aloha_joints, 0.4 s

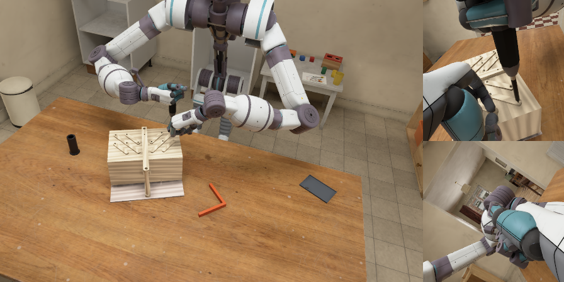R joints 45 50 -42 119 140 -54 13, 430 -17 379, -76 64 4, 64 76 1, 0, tips 70 123 96, 32 46 75, 7 44 71. L joints 58 39 -50 119 70 -72 6, 532 -3 203, -22 -13 -97, -50 87 0, 0, tips 25 -46 133, 27 -70 135, 9 -54 93. Torso joints 516. Base. Camera 1587 381 1150, -74 -17 -65, -29 95 8
[1.005, 0.680, -0.866, 2.085, 1.221, -1.250, 0.109, 0.00, 0.025, -0.046, 0.133, 0.027, -0.070, 0.135, 0.009, -0.054, 0.093, 0.784, 0.865, -0.725, 2.082, 2.441, -0.937, 0.224, 0.00, 0.070, 0.123, 0.096, 0.032, 0.046, 0.075, 0.007, 0.044, 0.071, 0.516, 0.000, 0.000, 0.000]

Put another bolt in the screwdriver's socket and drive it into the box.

[1.004, 0.680, -0.866, 2.085, 1.221, -1.250, 0.109, 0.00, 0.025, -0.046, 0.133, 0.027, -0.070, 0.135, 0.009, -0.054, 0.093, 0.780, 0.864, -0.727, 2.076, 2.433, -0.941, 0.215, 0.00, 0.070, 0.123, 0.096, 0.032, 0.048, 0.074, 0.007, 0.047, 0.069, 0.516, 0.000, 0.000, 0.000]
